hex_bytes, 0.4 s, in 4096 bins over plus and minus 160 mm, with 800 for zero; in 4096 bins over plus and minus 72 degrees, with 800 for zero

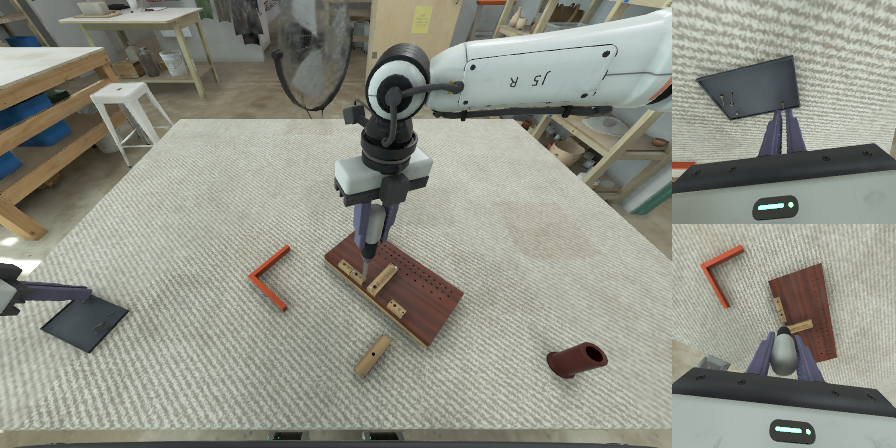R 65 346 279, 0 100 0, 94 0 34, 34. L -596 520 252, 17 91 39, -92 0 39, 8. Base. Head 0 48. Camera 553, 0 74 67, 100 0 0

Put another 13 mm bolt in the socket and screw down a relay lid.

804806854800800800FF08457FD8878077FF812EDD800800800800800
